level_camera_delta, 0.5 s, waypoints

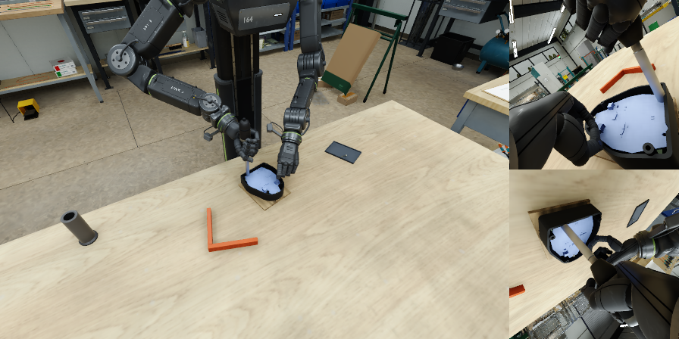R -18 468 525, 21 16 -96, 88 40 26, 0, tips 31 55 86, 16 29 61, 5 28 61, -7 23 59, -19 27 57. L 69 575 550, -20 93 -32, 12 35 93, 0, tips 14 -35 90, 16 -42 91, 6 -38 53, -9 -36 47, -18 -35 43. Base. Camera 617, -1 70 72, 100 1 0

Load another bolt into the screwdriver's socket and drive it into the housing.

R498502497500500501500t498504498i501507487m500506486r499510483l502505484 L501501498500500500500t502493496i501508496m500500501r500500500l500500500 B500500500
